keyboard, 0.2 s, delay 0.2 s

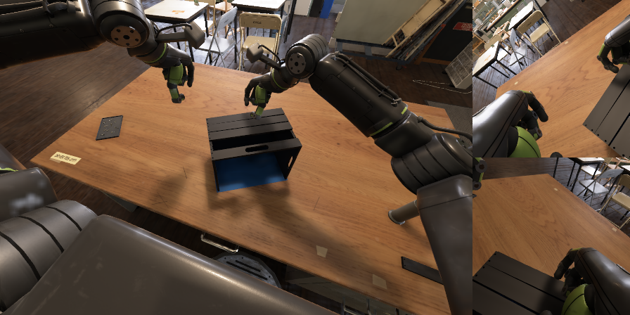R 38 351 431, -33 93 -19, -23 11 97, 30, tips 16 16 107, 17 77 107, 6 44 71, -10 41 62, -21 40 56. L -132 277 411, 0 100 -1, -18 -1 -98, 29, tips 16 -17 107, 16 -77 107, 6 -44 74, -10 -41 66, -21 -39 60. Base. Camera 594, 0 81 59, 100 0 0

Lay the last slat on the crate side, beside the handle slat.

R> x1
